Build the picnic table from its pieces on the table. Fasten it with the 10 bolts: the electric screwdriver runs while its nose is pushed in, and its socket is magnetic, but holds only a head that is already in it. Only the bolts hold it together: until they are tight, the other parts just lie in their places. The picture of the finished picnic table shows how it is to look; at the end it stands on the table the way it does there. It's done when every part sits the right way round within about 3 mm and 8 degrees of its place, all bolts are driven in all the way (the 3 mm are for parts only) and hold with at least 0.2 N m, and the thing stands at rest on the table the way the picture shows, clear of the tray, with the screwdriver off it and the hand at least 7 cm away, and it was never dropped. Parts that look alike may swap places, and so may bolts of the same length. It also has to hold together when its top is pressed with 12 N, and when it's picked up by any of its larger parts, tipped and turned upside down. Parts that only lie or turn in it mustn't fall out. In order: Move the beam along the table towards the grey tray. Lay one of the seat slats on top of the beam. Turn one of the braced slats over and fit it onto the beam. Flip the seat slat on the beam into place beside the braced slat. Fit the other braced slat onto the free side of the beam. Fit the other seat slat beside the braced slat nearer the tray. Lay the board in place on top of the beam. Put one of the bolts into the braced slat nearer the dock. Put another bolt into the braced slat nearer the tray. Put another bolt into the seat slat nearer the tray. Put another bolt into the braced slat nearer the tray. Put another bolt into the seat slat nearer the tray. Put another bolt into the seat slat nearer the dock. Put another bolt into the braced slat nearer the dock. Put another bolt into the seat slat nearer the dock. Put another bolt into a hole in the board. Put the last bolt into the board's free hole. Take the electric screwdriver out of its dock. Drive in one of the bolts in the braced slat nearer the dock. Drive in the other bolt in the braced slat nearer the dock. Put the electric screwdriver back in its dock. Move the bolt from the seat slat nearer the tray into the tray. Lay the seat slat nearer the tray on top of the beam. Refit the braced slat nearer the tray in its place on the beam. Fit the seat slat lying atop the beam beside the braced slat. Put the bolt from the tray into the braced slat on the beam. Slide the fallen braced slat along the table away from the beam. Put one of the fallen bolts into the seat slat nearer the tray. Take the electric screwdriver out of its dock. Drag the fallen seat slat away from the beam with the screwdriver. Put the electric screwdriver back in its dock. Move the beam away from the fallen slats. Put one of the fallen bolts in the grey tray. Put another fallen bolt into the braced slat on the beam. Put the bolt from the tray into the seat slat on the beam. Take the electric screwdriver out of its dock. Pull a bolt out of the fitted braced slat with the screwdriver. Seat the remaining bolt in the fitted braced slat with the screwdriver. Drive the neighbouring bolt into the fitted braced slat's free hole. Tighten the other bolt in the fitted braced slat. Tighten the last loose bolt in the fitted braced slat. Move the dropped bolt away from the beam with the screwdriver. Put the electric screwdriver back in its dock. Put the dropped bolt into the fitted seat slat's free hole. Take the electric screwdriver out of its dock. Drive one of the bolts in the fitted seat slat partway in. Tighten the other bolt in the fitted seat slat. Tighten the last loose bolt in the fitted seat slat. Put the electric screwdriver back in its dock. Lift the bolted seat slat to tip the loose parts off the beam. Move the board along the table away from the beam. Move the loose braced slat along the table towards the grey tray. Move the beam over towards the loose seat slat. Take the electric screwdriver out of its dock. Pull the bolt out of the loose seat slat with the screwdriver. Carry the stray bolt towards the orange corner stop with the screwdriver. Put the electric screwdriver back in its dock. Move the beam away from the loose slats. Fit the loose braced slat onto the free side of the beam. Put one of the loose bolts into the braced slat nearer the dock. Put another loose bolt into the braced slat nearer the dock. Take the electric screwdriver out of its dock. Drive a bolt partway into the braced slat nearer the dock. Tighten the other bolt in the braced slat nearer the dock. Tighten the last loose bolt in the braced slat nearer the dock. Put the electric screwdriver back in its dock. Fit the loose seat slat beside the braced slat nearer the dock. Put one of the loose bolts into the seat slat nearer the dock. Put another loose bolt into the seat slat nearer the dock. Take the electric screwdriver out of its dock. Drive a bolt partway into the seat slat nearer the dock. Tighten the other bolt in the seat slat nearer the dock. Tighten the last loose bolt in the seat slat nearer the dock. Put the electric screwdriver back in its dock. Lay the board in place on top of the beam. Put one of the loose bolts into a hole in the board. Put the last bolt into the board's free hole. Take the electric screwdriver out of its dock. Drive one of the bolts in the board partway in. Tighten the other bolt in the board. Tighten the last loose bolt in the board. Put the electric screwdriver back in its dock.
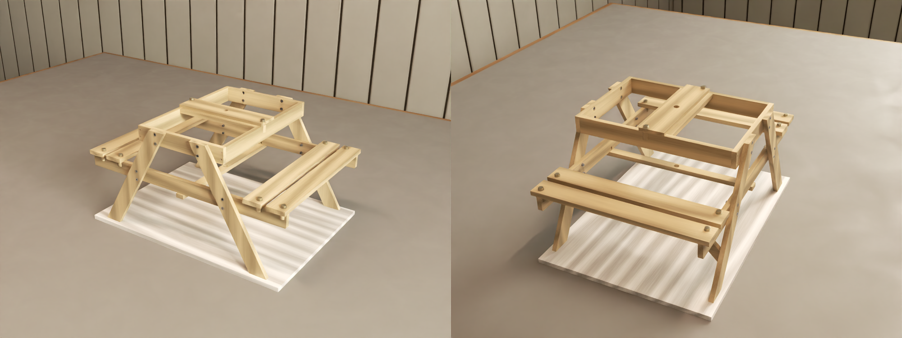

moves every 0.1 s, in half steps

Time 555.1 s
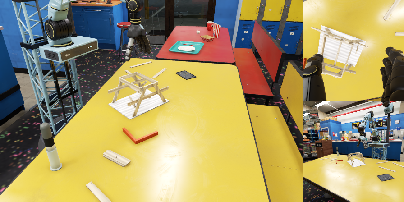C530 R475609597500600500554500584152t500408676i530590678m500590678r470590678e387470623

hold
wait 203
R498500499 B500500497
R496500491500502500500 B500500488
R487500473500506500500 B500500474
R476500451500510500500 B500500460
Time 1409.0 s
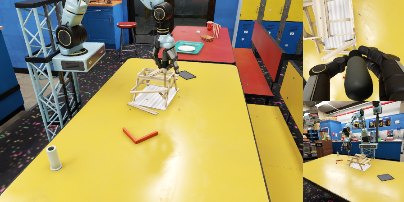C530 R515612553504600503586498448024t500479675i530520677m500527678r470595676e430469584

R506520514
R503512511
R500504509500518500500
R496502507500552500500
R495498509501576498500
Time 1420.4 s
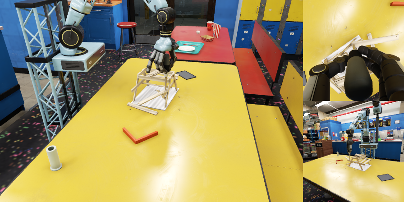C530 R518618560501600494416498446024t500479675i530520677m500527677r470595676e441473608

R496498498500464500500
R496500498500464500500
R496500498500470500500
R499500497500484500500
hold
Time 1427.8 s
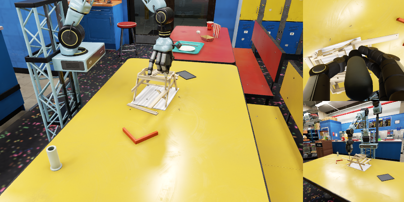C530 R517618560503600495434498425024t500479675i530520677m500527677r470595676e439472604

hold
hold
hold
hold
hold
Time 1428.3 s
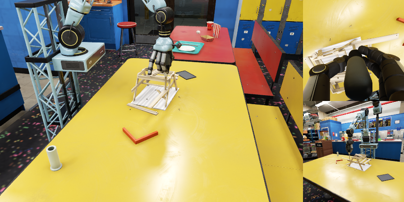C530 R517618560502600495434498425024t500479675i530520677m500527677r470595676e439471604

hold
hold
hold
hold
hold
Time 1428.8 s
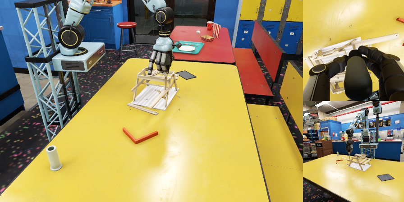C530 R517618560502600495434498425024t500479675i530520677m500527677r470595676e439471604

hold
hold
hold
hold
hold
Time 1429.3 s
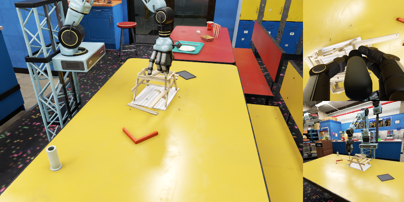C530 R517618560502600495434498425024t500479675i530520677m500527677r470595676e439471604

hold
hold
hold
hold
hold
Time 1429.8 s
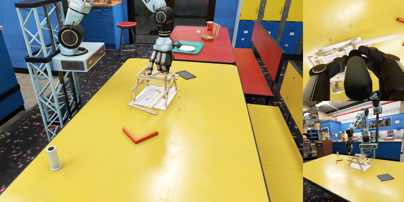C530 R517618560502600495434498425024t500479675i530520677m500527677r470595676e439471604

hold
hold
hold
hold
hold
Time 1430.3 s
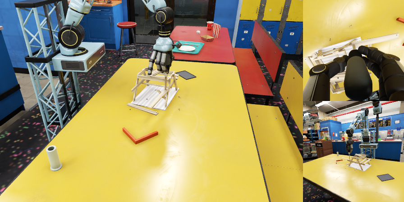C530 R517618560502600495434498425024t500479675i530520677m500527677r470595676e439471604

hold
hold
hold
hold
hold
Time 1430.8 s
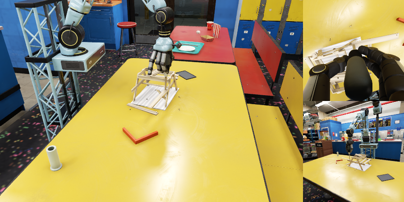C530 R517618560502600495434498425024t500479675i530520677m500527677r470595676e439471604

hold
hold
hold
hold
hold
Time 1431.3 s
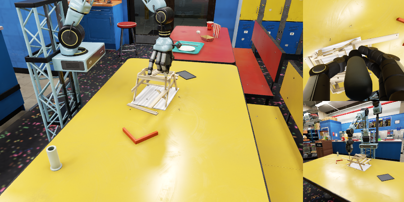C530 R517618560502600495434498425024t500479675i530520677m500527677r470595676e439471604

hold
hold
Rm500479493
hold
hold
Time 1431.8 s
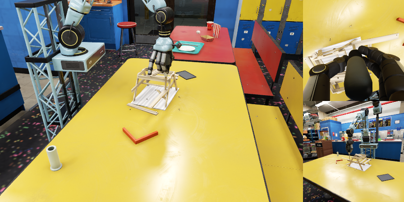C530 R517618560502600495434498425024t500479675i530520677m500527678r470595676e439471604

hold
hold
hold
hold
hold
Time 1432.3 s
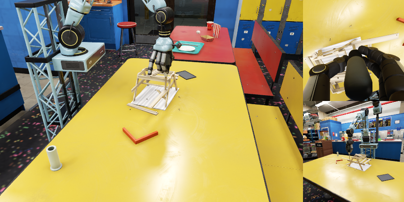C530 R517618560502600495434498425024t500479675i530520677m500527678r470595676e439471604

R500494500
R498492499
hold
hold
hold
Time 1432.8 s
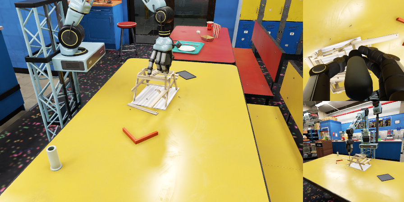C530 R517618560502600495434498425024t500479675i530520677m500527678r470595676e439471604

hold
hold
hold
hold
hold
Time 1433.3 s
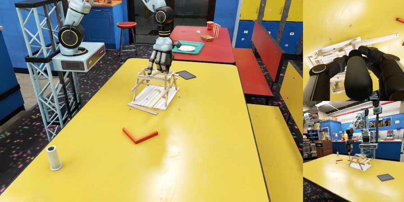C530 R517618560502600495434498425024t500479675i530520677m500527678r470595676e439471604

hold
hold
R500496500
hold
hold
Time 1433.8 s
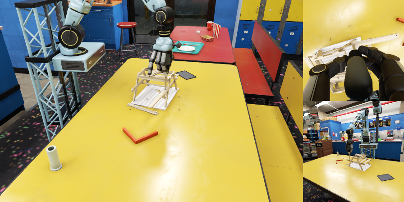C530 R517618560502600495434498425024t500479675i530520677m500527678r470595676e439471604

hold
hold
hold
hold
hold
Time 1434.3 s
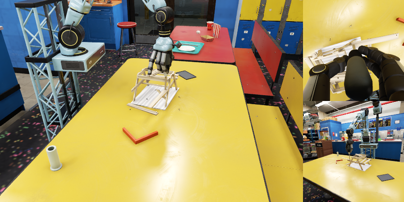C530 R517618560502600495434498425024t500479675i530520677m500527678r470595676e439471604

hold
hold
hold
hold
hold
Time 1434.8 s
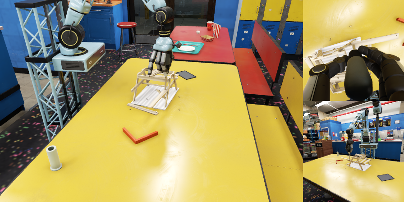C530 R517618560502600495434498425024t500479675i530520677m500527678r470595676e439471604

hold
hold
hold
hold
hold
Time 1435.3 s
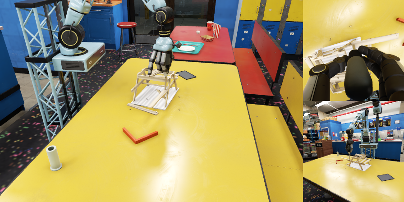C530 R517618560502600495434498425024t500479675i530520677m500527678r470595676e439471604

hold
hold
hold
hold
hold
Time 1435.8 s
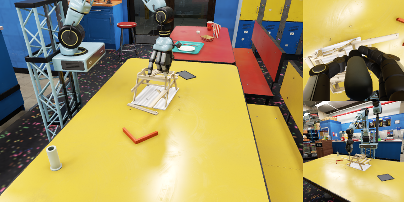C530 R517618560502600495434498425024t500479675i530520677m500527678r470595676e439471604

hold
hold
hold
hold
hold
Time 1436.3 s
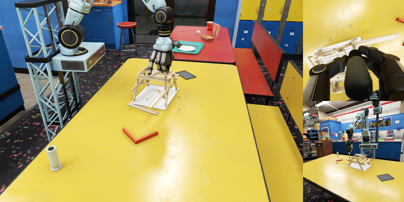C530 R517618560502600495434498425024t500479675i530520677m500527678r470595676e439471604

hold
hold
hold
hold
hold
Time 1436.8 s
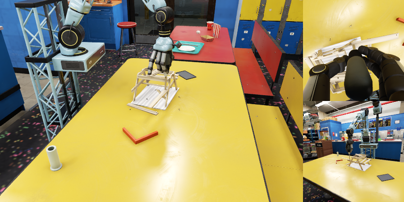C530 R517618560502600495434498425024t500479675i530520677m500527678r470595676e439471604

hold
hold
hold
hold
R500498500
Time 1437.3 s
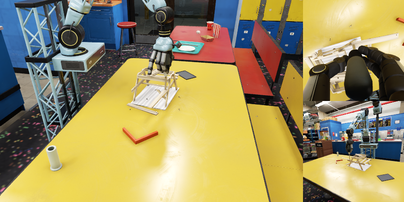C530 R517618560502600495434498425024t500479675i530520677m500527678r470595676e439471604

R500500500
R500500500
R498500499500494500500
R496498500500480500500
R496498500500468500500
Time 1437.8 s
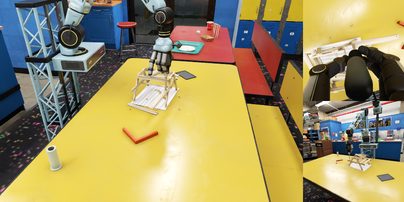C530 R517618560503600495439498421024t500479675i530520677m500527678r470595676e439471603

R496498498500464500500
R496498498500464500500
R496498498500464500500
R496498498500466500500
R496498498500466500500
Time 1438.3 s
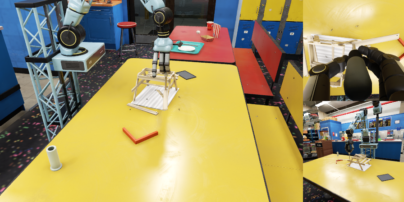C530 R516618559504600497472498404024t500479675i530520677m500527678r470595676e437470599

R497498496500464500500
R497498496500464500500
R497498496500464500500
R497498496500464500500
R497498496500466500500
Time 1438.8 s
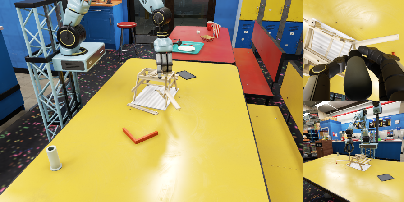C530 R515618559505600498503498400024t500479675i530520677m500527678r470595676e435470595

R497498496501466498500
R499498497501464498500
R500498496500464500500
R500498496502464501500
R500498496502466501500
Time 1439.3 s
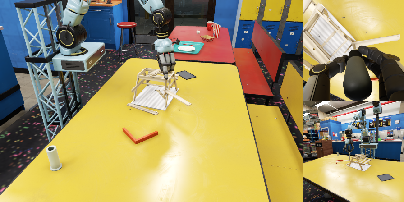C530 R515618557506600501539498408024t500479675i530520677m500527677r470595676e434470591

R500498496500466500500
R501498498500464500500
R499498497500464500500
R500498496500464500500
R500498496500466500500
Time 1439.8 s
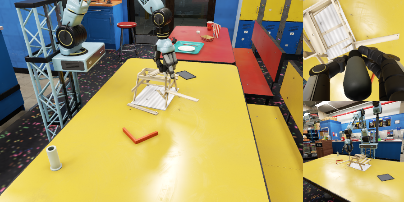C530 R515618557505600502568498427024t500479675i530520677m500527677r470595676e434470587

R501498498500466500500
R502498496502464501500
R502498496503464499500
R502496496501466498500t500524489
R501496498500464500500
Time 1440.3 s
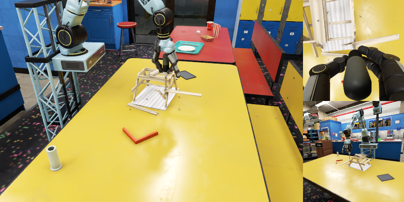C530 R516618556505600504588498453024t500479675i530520677m500527677r470595676e433470583

R503498499500464500500
R502498496500464500500
R499498497500466500500
R503498499502466501500
R503498499502470501500
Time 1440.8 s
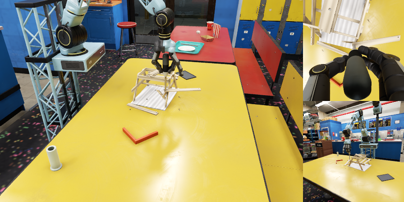C530 R516618555502600505599498485024t500479675i530520677m500527677r470595676e434471580

R503498499501484498500
hold
hold
hold
hold
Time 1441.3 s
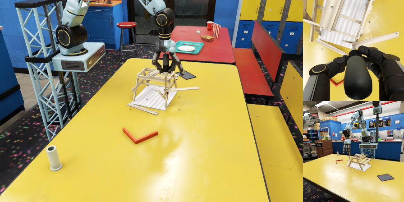C530 R516618555503600505599498489024t500479675i530520677m500527677r470595676e433471579

hold
hold
hold
hold
hold
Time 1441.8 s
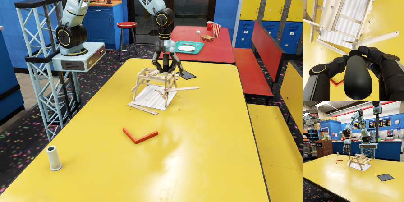C530 R516618555503600505599498489024t500479675i530520677m500527677r470595676e433471579

hold
hold
hold
hold
hold
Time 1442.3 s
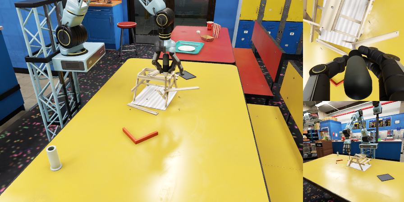C530 R516618555503600505599498489024t500479675i530520677m500527677r470595676e433471579

hold
hold
hold
hold
R500498500502498501500
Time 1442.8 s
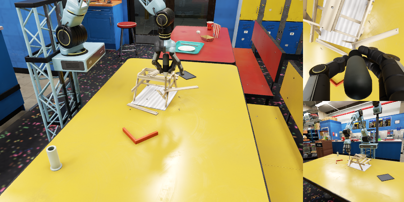C530 R516618555503600505599498489024t500479675i530520677m500527677r470595676e433471579

hold
R500498500500500500500
hold
hold
hold
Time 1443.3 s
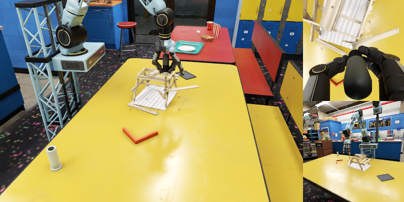C530 R517618555503600505599498489024t500479675i530520677m500527677r470595676e434471579

hold
hold
hold
hold
hold
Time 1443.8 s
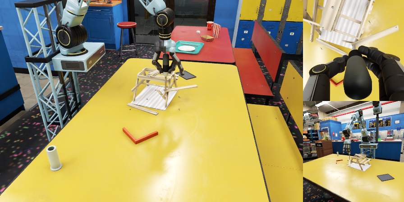C530 R517618555503600505599498489024t500479675i530520677m500527677r470595676e434471579

hold
hold
hold
hold
hold
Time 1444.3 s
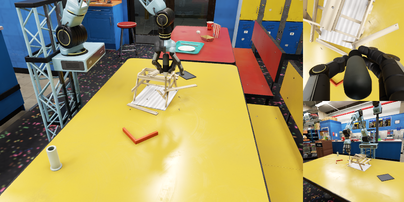C530 R516618555503600505599498489024t500479675i530520677m500527677r470595676e434471579

hold
hold
hold
hold
hold
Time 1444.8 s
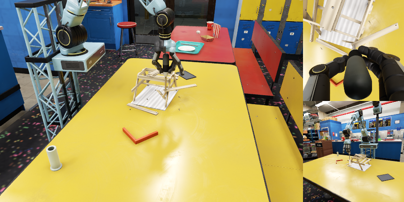C530 R517618555503600505599498489024t500479675i530520677m500526677r470595676e434471579

hold
hold
hold
hold
hold
